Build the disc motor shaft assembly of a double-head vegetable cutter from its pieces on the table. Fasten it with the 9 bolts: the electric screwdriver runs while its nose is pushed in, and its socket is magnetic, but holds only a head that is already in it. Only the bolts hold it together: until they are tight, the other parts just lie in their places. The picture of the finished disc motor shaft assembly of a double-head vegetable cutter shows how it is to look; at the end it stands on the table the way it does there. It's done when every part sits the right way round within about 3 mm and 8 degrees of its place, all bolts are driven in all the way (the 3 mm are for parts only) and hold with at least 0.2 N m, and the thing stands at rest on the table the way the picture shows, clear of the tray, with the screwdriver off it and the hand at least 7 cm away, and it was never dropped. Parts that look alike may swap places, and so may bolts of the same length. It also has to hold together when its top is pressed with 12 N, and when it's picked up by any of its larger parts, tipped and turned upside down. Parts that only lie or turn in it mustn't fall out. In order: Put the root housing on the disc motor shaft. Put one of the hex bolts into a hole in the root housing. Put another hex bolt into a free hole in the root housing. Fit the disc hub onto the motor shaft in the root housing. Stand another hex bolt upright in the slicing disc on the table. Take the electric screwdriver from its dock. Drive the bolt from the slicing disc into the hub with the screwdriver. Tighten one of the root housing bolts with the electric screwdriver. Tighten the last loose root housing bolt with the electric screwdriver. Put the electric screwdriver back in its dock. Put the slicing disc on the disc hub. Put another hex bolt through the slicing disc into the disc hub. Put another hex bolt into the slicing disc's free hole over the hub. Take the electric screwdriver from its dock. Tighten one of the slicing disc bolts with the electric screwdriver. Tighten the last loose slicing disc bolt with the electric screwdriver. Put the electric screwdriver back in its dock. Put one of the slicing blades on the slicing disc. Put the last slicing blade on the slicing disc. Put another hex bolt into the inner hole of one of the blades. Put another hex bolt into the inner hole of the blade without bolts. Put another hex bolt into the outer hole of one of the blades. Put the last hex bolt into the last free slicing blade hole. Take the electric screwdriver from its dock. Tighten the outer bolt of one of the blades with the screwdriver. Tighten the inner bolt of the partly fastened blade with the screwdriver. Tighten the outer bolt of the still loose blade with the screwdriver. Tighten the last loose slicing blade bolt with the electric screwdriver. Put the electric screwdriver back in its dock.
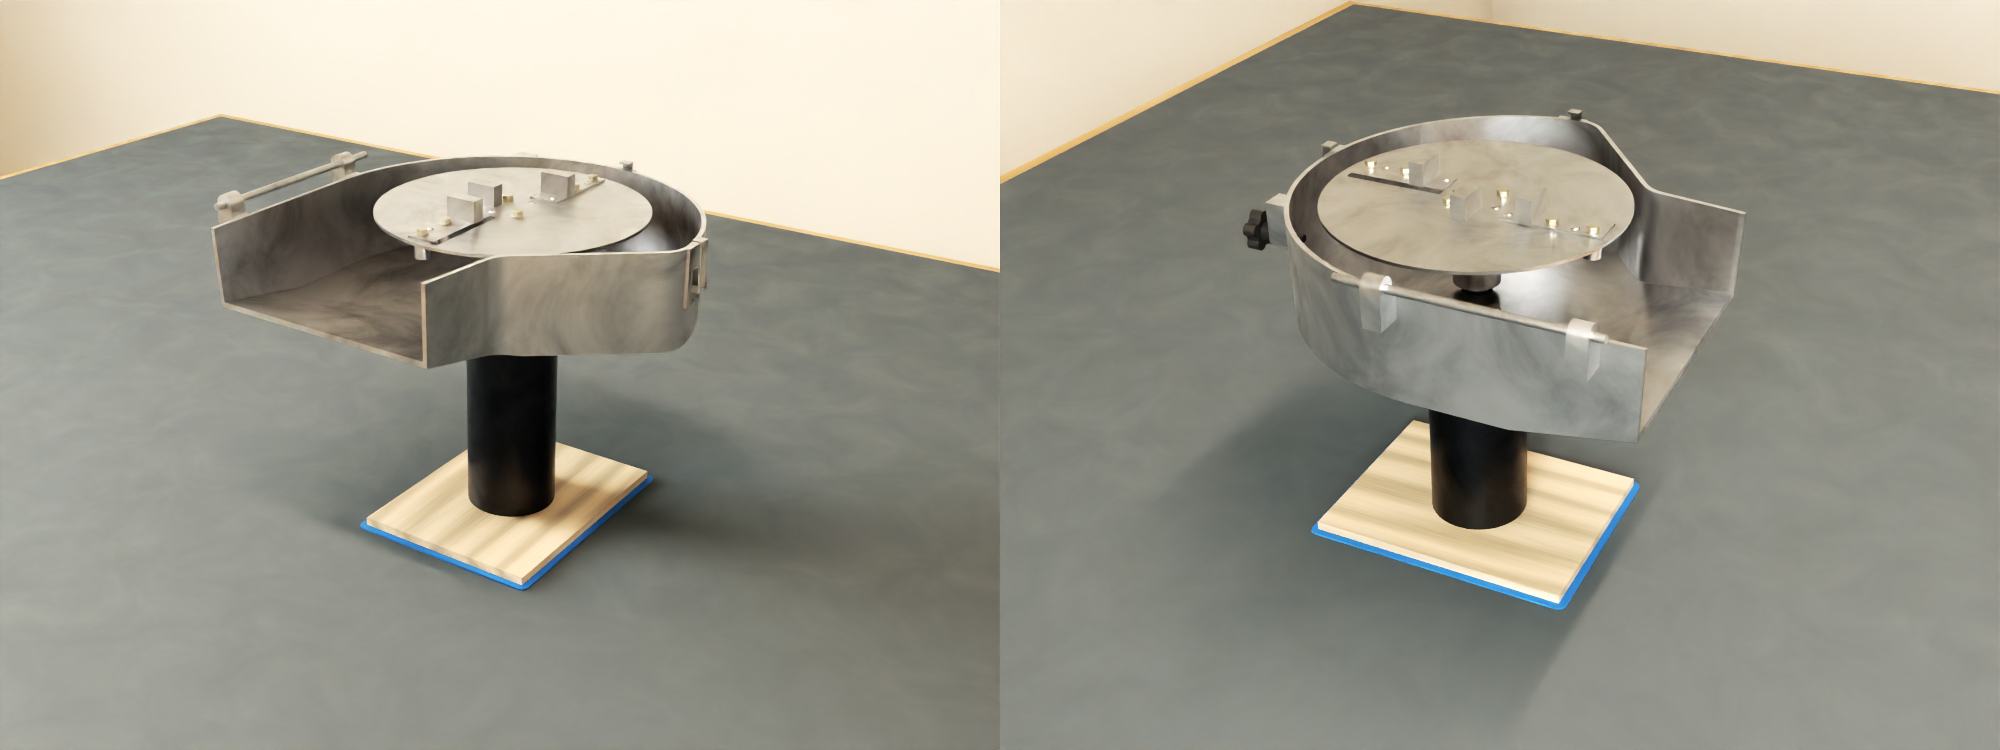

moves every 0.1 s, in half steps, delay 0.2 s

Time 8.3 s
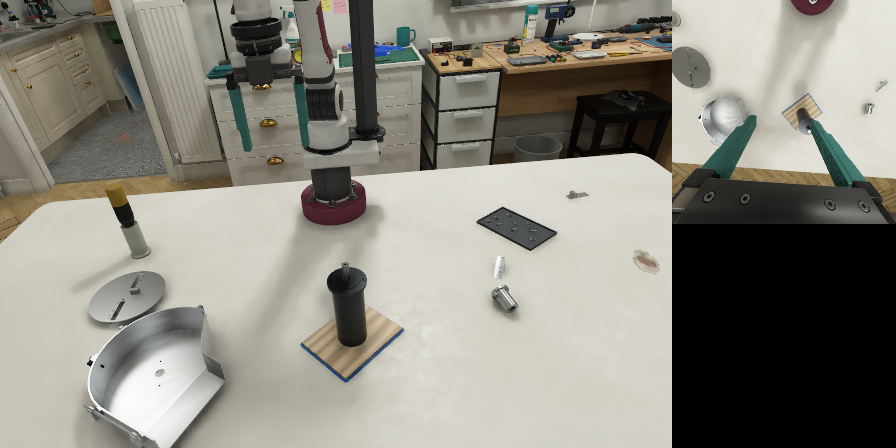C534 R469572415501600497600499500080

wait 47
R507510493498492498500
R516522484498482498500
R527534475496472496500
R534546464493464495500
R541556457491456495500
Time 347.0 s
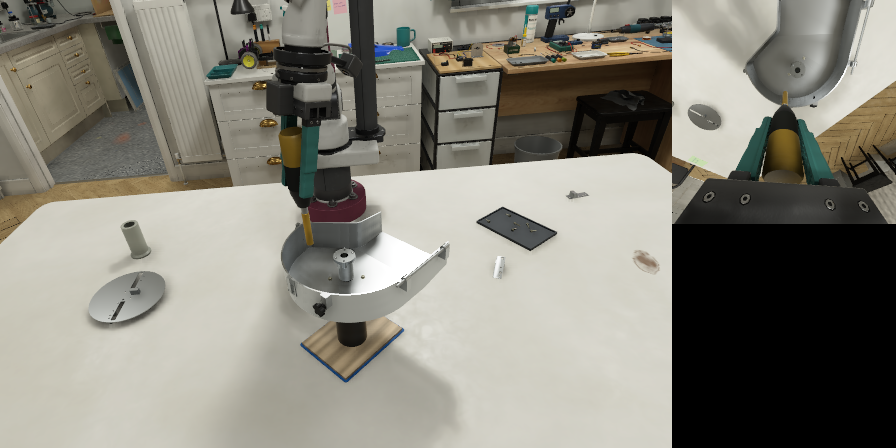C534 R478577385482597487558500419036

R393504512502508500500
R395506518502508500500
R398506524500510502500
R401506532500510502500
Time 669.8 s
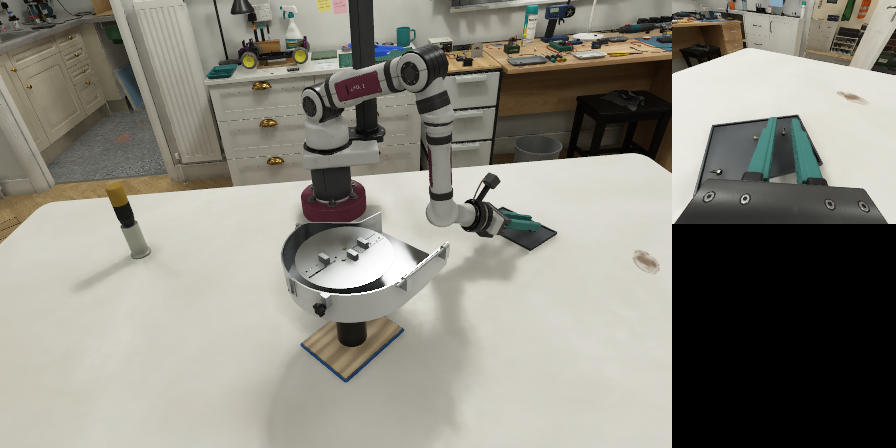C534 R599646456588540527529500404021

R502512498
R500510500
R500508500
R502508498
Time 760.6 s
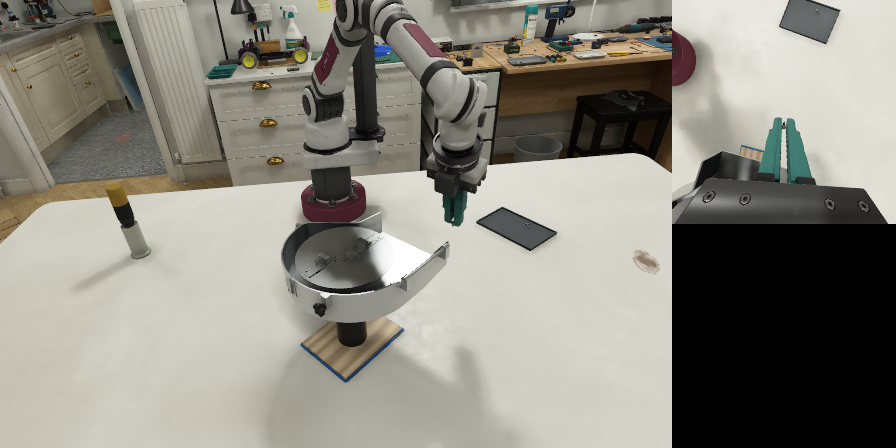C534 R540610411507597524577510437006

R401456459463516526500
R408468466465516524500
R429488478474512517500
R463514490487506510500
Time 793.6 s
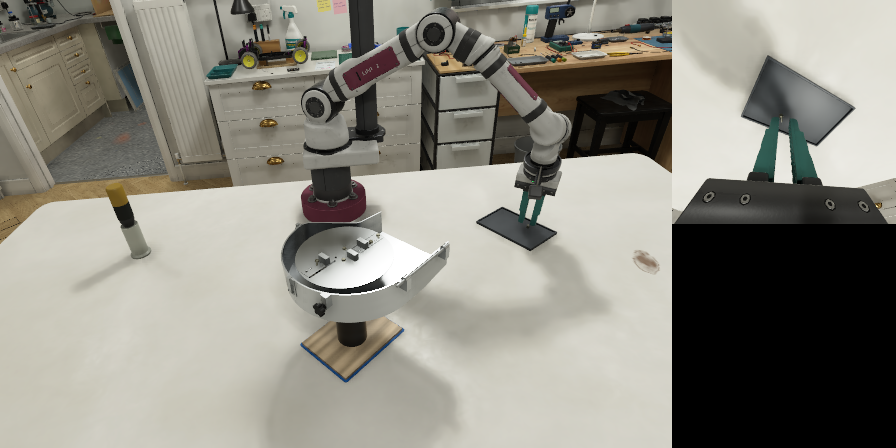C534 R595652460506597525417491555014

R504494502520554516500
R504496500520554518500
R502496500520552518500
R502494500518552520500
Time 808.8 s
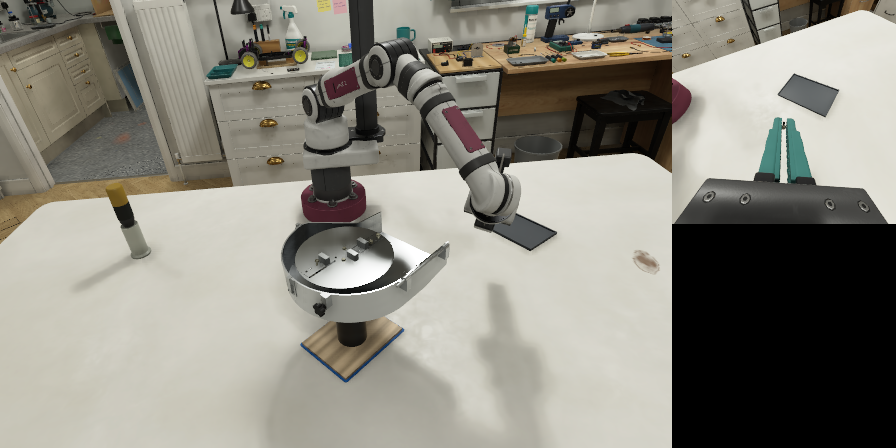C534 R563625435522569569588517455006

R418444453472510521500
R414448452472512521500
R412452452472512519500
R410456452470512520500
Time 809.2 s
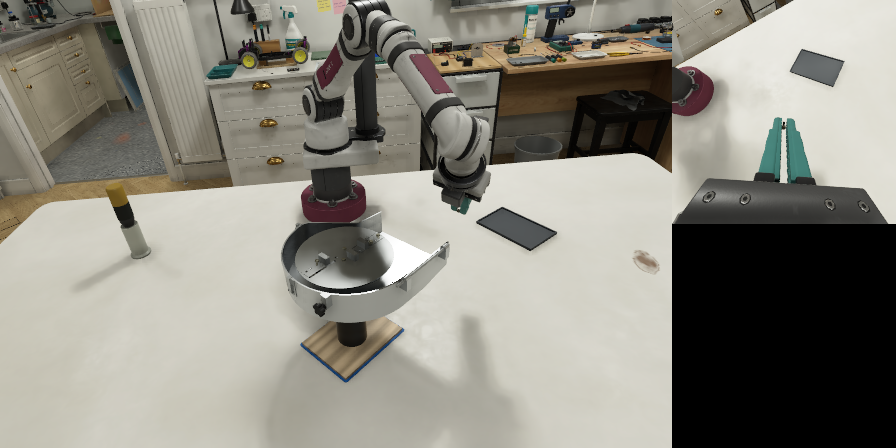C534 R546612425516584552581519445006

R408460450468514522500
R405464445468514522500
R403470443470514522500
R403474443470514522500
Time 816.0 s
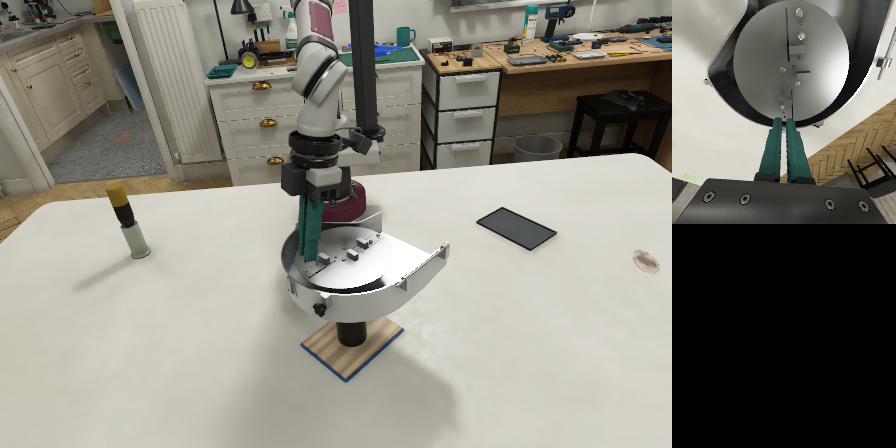C534 R481602380481597486555499416006

R500512498
R500510500
R500508500
R502506500
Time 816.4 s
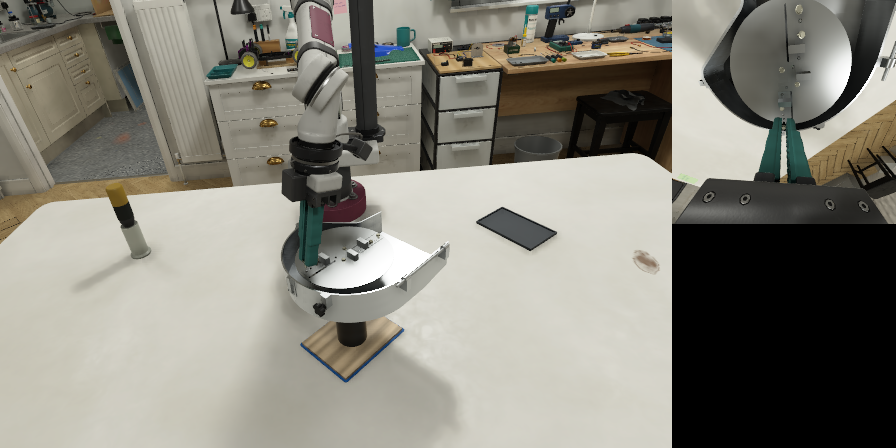C534 R481605380481597486555499416006

R500506500
R500506500
R500506500
hold
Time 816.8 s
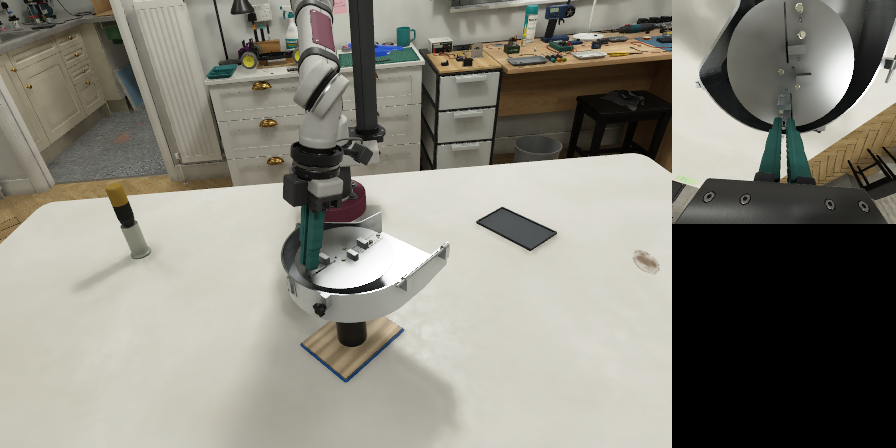C534 R481606380481597486555499416006

hold
hold
hold
hold
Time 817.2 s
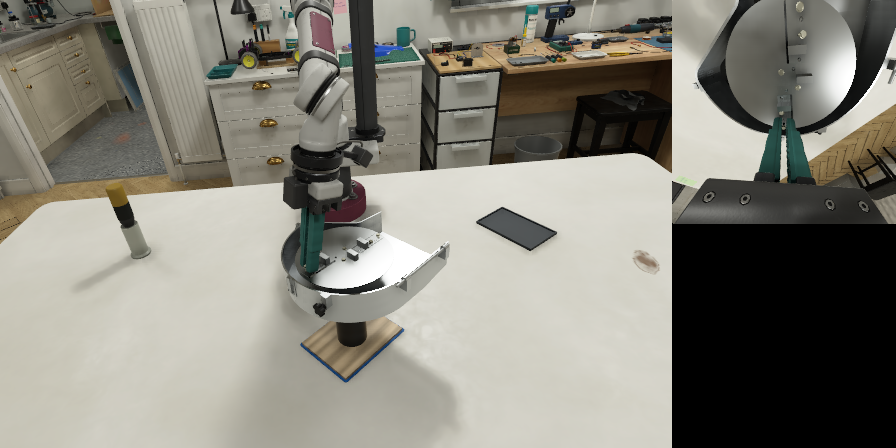C534 R481607380481597486555499416006

hold
hold
hold
R500500500500500500515
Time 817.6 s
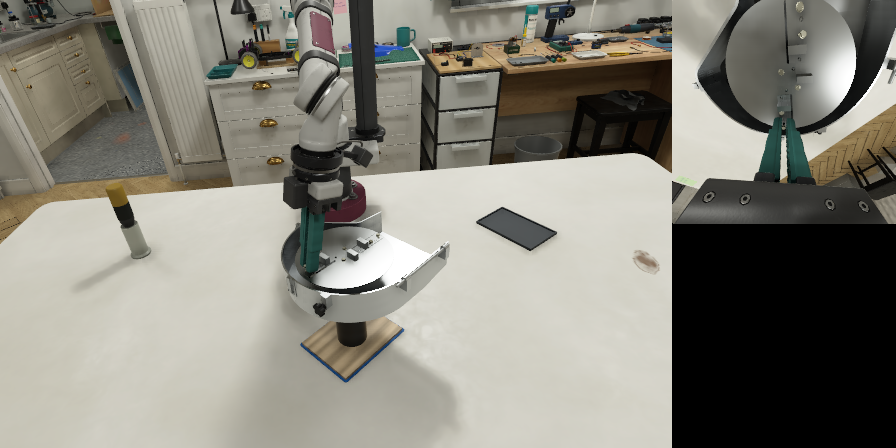C534 R481607380481597486555499416006

R500500500500500500506
hold
hold
hold
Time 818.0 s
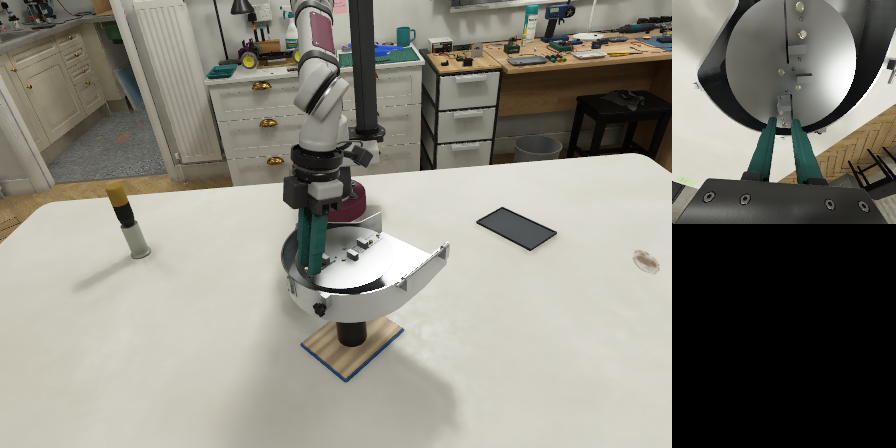C534 R481607380481597486555499416021

hold
hold
hold
hold
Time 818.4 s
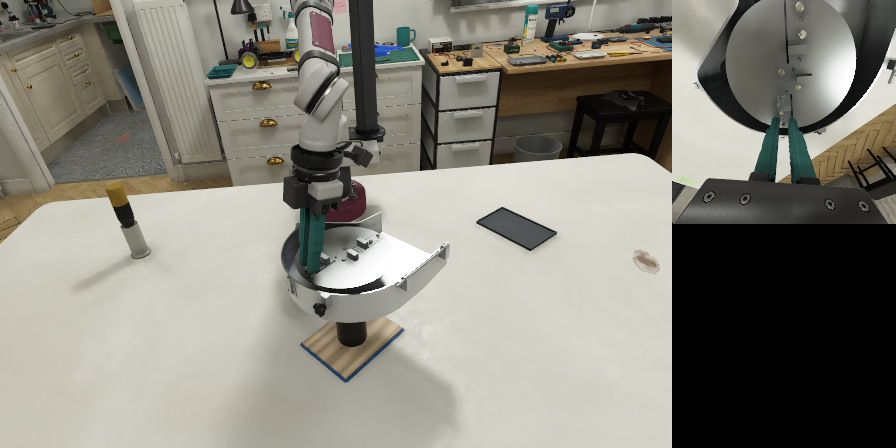C534 R481607380481597486555499416012

hold
hold
hold
hold
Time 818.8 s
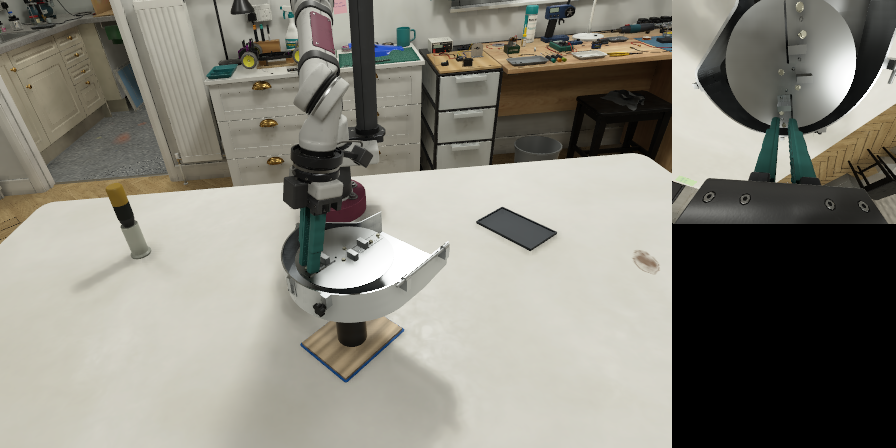C534 R481607380481597486555499416012

hold
hold
hold
hold
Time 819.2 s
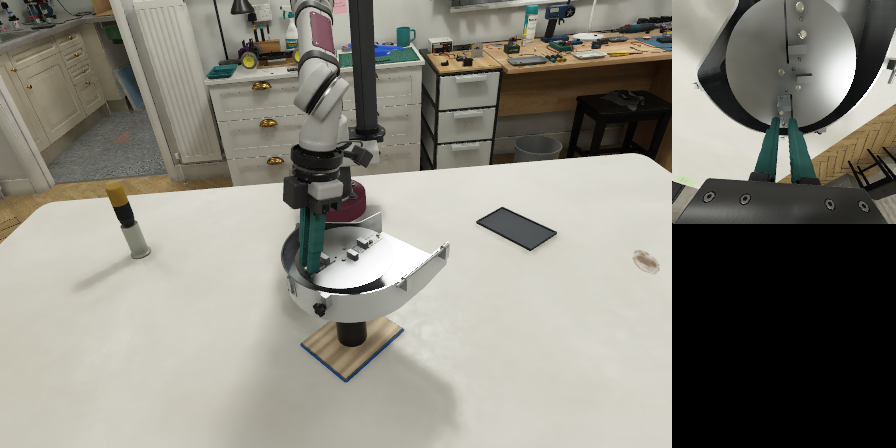C534 R481607380481597486555499416012

hold
hold
hold
hold
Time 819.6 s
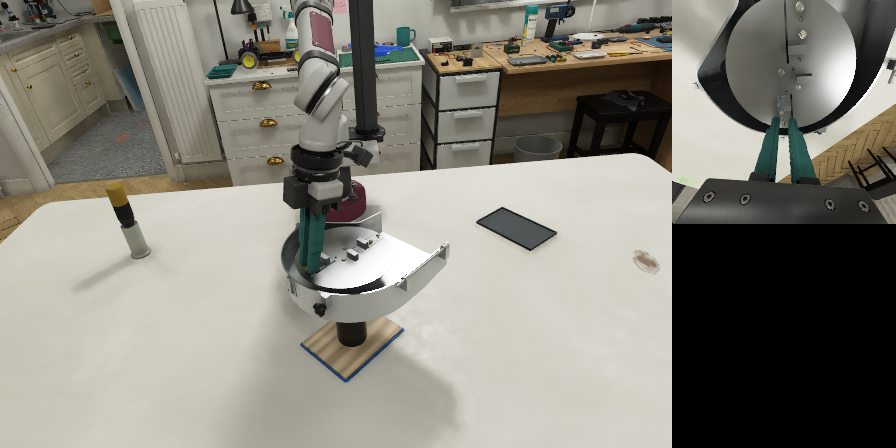C534 R481607380481597486555499416012

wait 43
R500496500
R502480502
R494466503500504500500
R464468502502518500500
R430478504502534500508
R408488509502546500500
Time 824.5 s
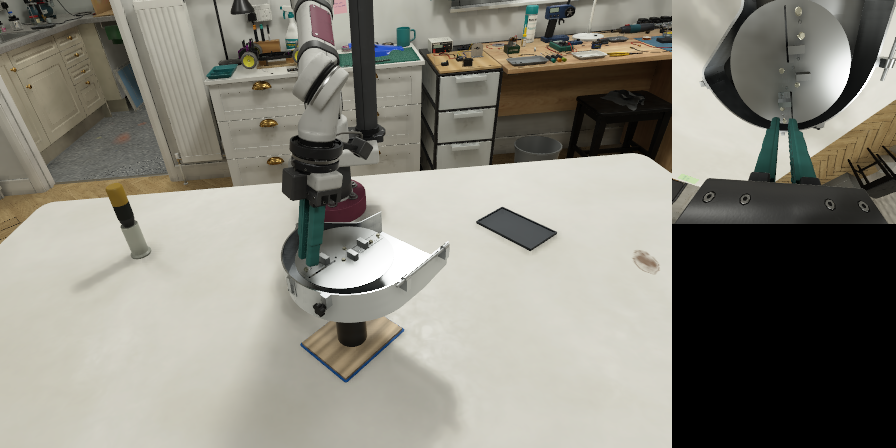C534 R481603380481597486554499416012

R397494512502552500515
R393496516500554500500
R396500522500554500507
R397500530500552500500
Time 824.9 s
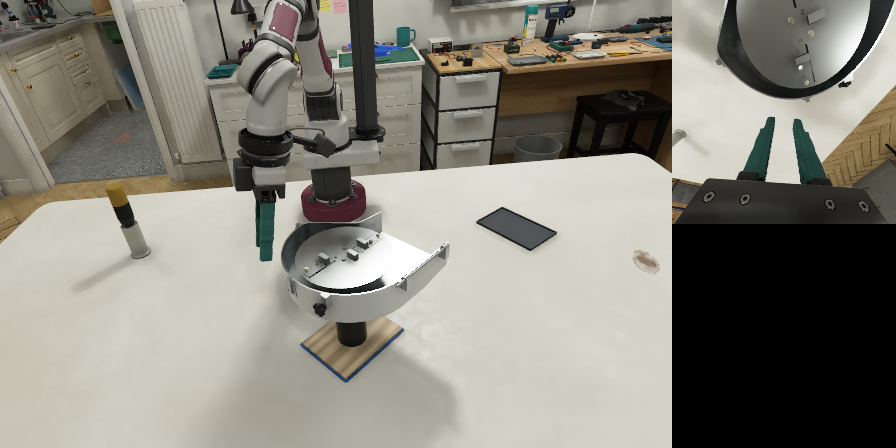C534 R462599381479598494524500403027

R397502536500552502508
R398504538502554502500
R400502542502554502508
R401502548500552502500
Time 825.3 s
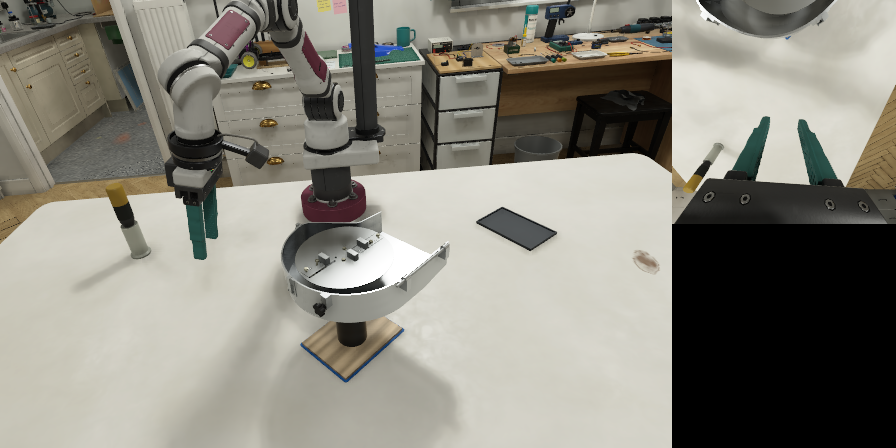C534 R440599387479598503484500401042

R401504552500552502507
R406504559502554502500
R411504565502554502503
R411504567500552504500
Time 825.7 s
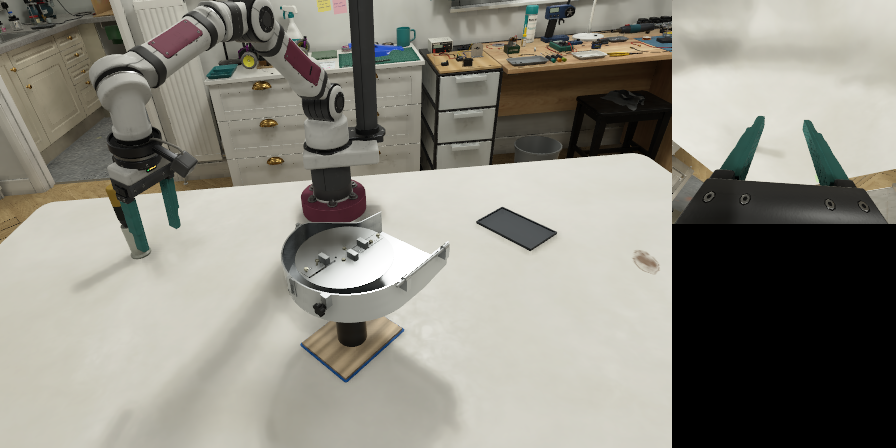C534 R418600396483598511447500415057

R411504569500552504500
R416504574502552502500
R423504579502552502500
R429504581502552502500
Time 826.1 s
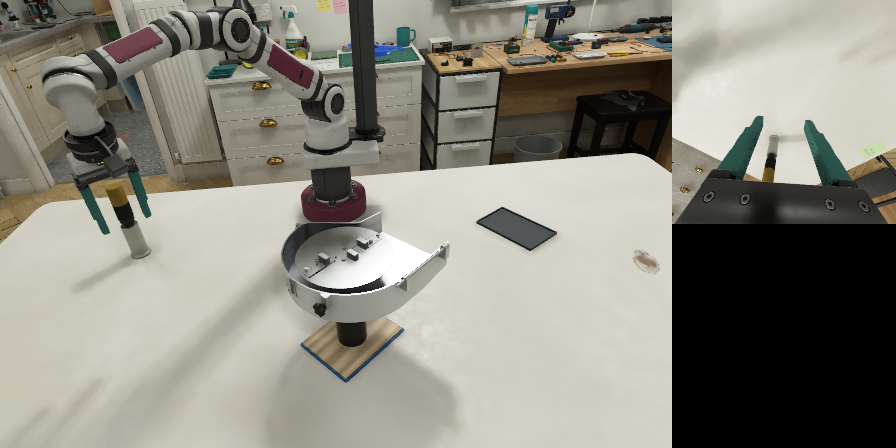C534 R398601410488598517417500444060

R431506582502552502500
R436504588502552504500
R444502591502552504500
R448504593502552502500
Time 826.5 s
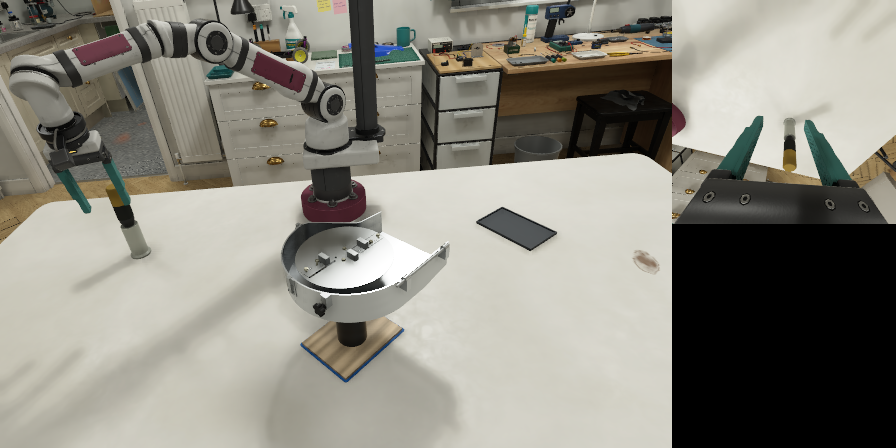C534 R381602428496598521402501481060

R452506590502550502500
R459510583502546502500
R470514570502538502500
R481520544502524502500
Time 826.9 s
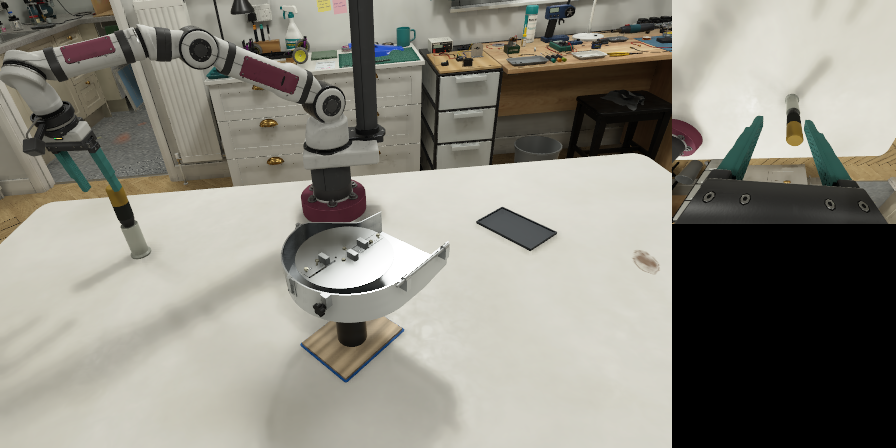C534 R368603448504597522402500520060

R490524521502512502500
R497516508
R498504502500500500500
hold
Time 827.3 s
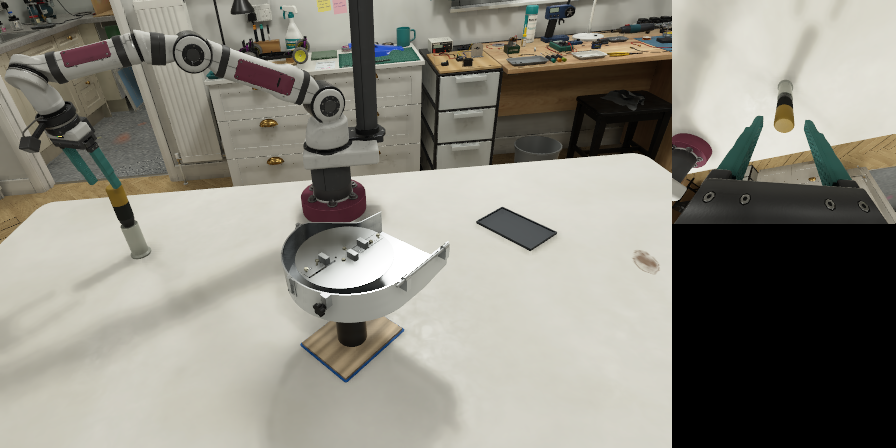C534 R363607459508597522408499540060

hold
hold
hold
hold
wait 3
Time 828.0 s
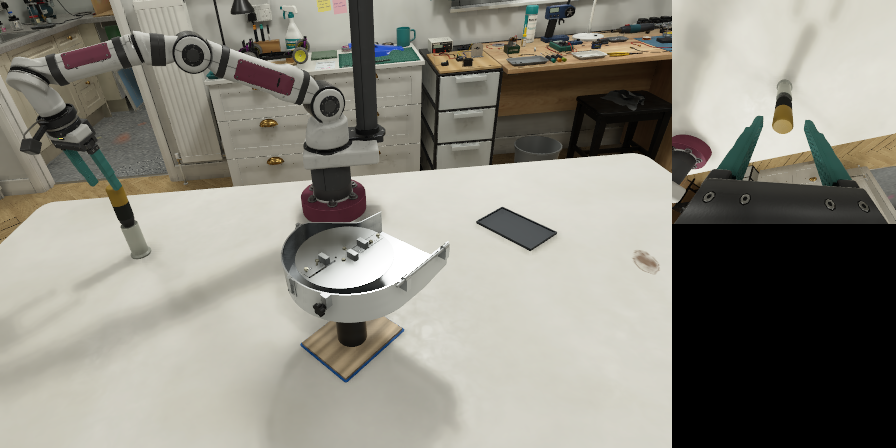C534 R363607459508597522408499540060

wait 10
R502504500
R502518504
R505534507
R505552509
R505566511
R507570511
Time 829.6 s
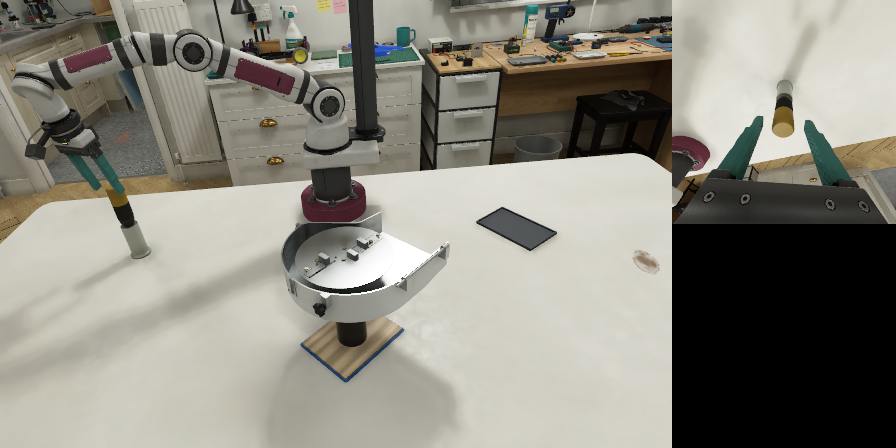C534 R364611460508597522408499540060

R507566511500500500488
R505550509
R503532508
R500516504
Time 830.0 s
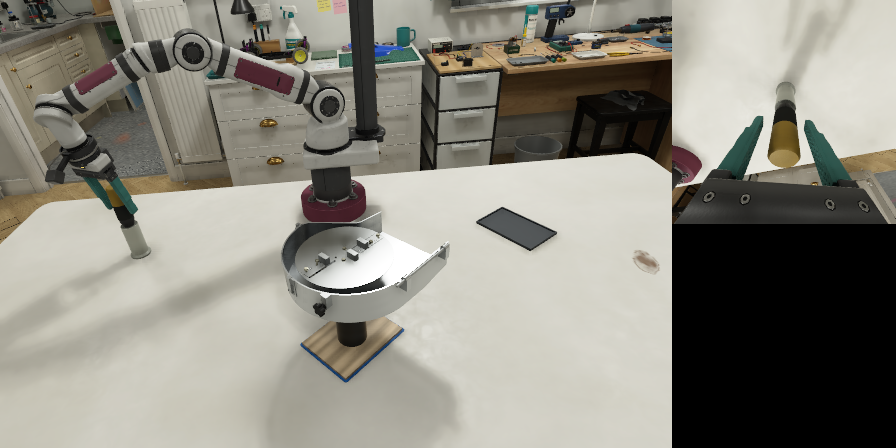C534 R365626462509597522408499540060

hold
hold
R500498500500500502460
R500498500500500500460
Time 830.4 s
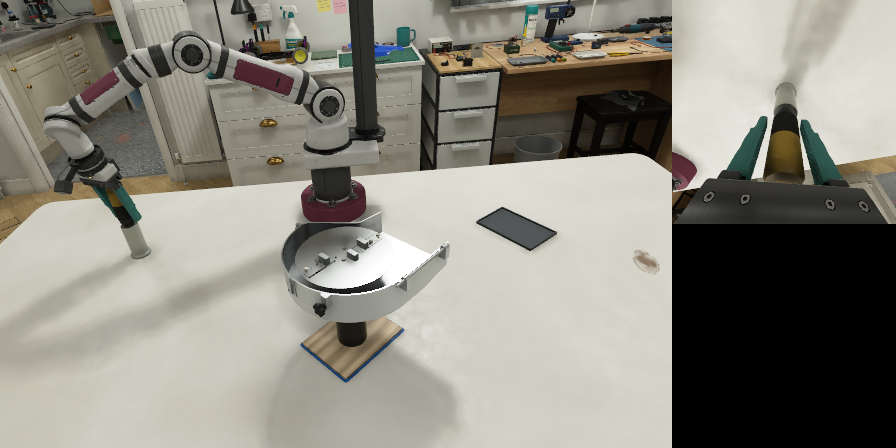C534 R366631463508597522408499540048

R502500498500500500464
hold
hold
hold
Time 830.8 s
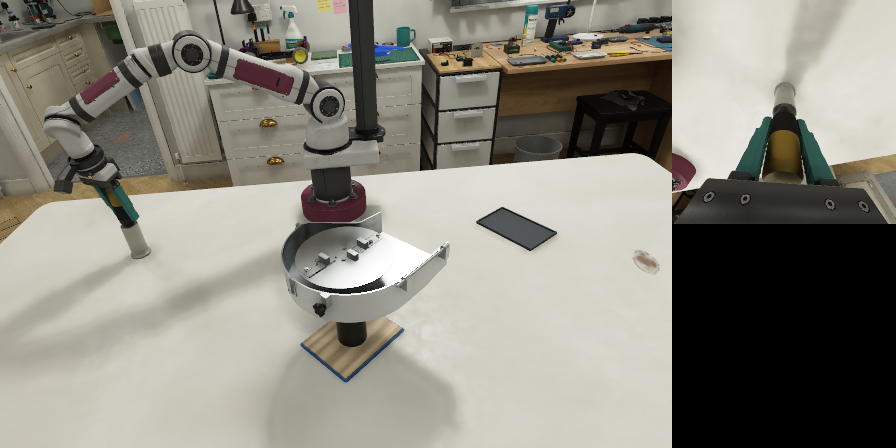C534 R365631464507597522408498540036

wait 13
R502496500
R502480500
R502456500
R502430500500500498500
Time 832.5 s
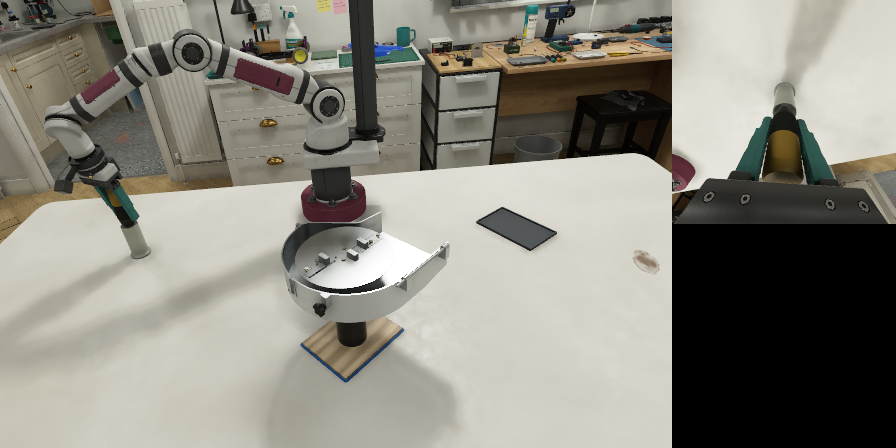C534 R365630464507597522408498540036

R502412500
R502402496500496498500
R504404485500490498500
R517428460496470496500
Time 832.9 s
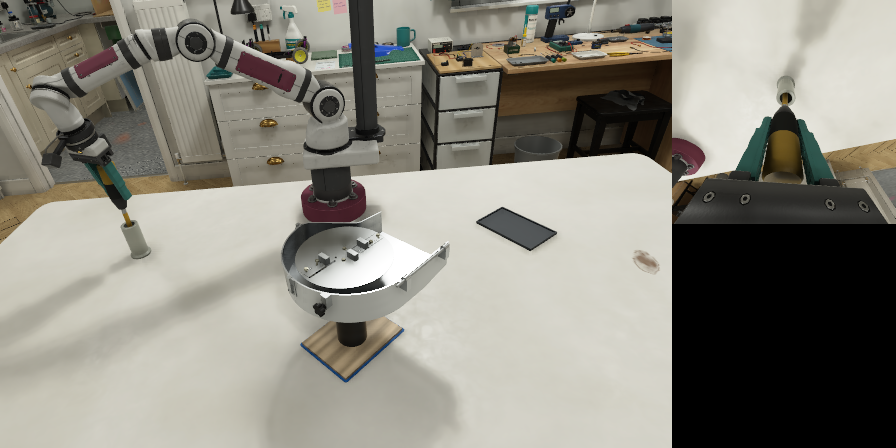C534 R366614463508597521408499539036

R529458434493448495500
R537474423493438493500
R541478421491438493500
R543480423491438493500
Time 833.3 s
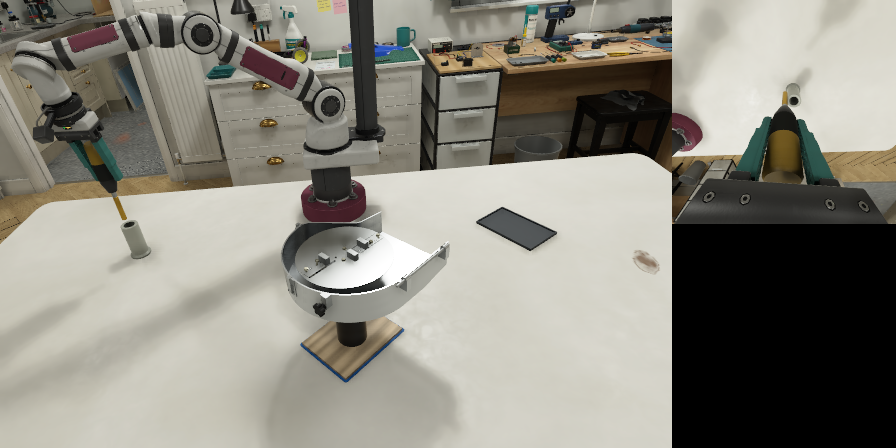C534 R371601453504598520401502512036

R548478424493438493500
R550478426493438493500
R550478430491438493500
R555478433491438493500
